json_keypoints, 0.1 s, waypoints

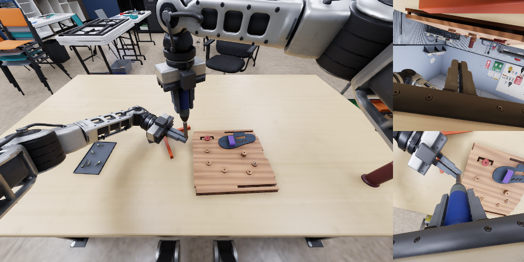R 450 37 994, 0 1 -100, 50 -86 -1, 31. L 453 46 844, -38 -90 -19, 92 -39 0, 4. Base. Head 0 47. Camera 120 0 1241, 68 0 -73, 0 -100 0
{"right": {"points": [450.2, 35.8, 1114.0, 437.0, 58.8, 994.1, 462.8, 14.3, 993.8]}, "left": {"points": [499.2, 154.4, 867.0, 464.2, 41.3, 844.3, 442.2, 50.6, 844.3]}, "base": [0.0, 0.0, 0.000], "head": [0.000, 0.819]}

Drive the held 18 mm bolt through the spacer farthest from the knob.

{"right": {"points": [449.5, 37.2, 1111.5, 438.7, 54.5, 991.4, 459.7, 18.7, 991.5]}, "left": {"points": [498.9, 154.3, 868.7, 462.1, 42.0, 845.5, 443.3, 50.0, 845.5]}, "base": [-0.2, 0.0, 0.000], "head": [0.004, 0.819]}
